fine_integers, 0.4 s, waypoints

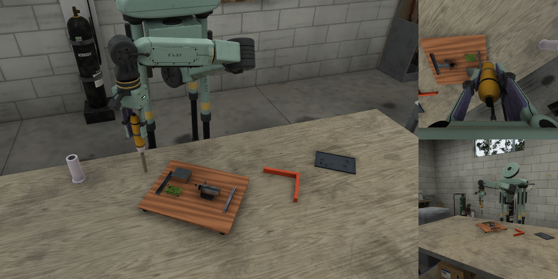R 587 -204 262, 0 1 -100, -64 -76 -1, 29. Base. Camera 1392 -207 779, -78 22 -58, 28 96 -1
58656,-20415,26176,-29440,10751,23,2890,0,0,0

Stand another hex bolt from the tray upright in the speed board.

50243,-34159,27754,-29613,10675,-19,141,0,2,0
